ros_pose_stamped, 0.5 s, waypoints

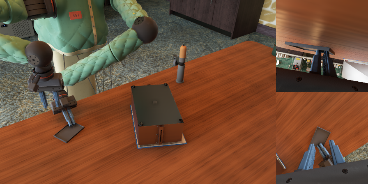R 658 -378 210, -1 1 -100, -47 -88 -1, 34. L 583 -296 18, 85 -2 -53, 3 100 0, 6. Camera 1476 -539 791, -68 46 -57, 56 83 0
right_pose: {position: {x: 0.6585, y: -0.3781, z: 0.2098}, orientation: {x: -0.970, y: 0.244, z: 0.006, w: 0.004}}
right_gripper: {position: 0.0341}
left_pose: {position: {x: 0.5827, y: -0.2962, z: 0.0178}, orientation: {x: 0.011, y: 0.874, z: -0.006, w: 0.486}}
left_gripper: {position: 0.0061}

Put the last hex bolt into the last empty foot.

right_pose: {position: {x: 0.6587, y: -0.3778, z: 0.2098}, orientation: {x: -0.970, y: 0.244, z: 0.006, w: 0.005}}
left_pose: {position: {x: 0.6464, y: -0.2371, z: 0.1059}, orientation: {x: 0.007, y: 0.921, z: -0.006, w: 0.389}}
left_gripper: {position: 0.0039}
